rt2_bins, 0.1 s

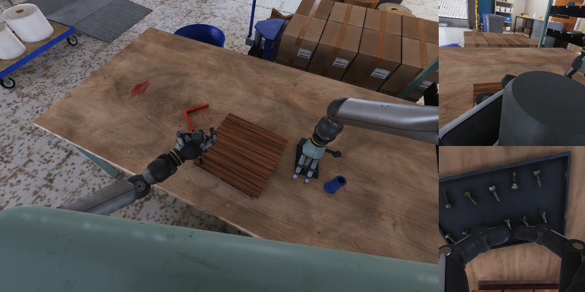R 549 -300 12, -5 2 -100, -97 25 5, 5, tips 0 -12 129, 23 102 129, 0 10 131, -23 103 129. L 530 91 190, 77 -64 2, -64 -77 4, 0, tips 0 -2 138, 23 31 54, 0 16 79, -23 34 49. Base. Camera 121 9 768, 51 7 -86, 14 -99 0

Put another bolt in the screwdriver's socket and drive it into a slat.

0 128 128 126 128 128 128 245 128 128 128 128 128 128 128 128 128 128 128 128 128 128 128 128 128 128 255 128 128 128 128 128 128 128 128 128 128 128 128 128 128 128
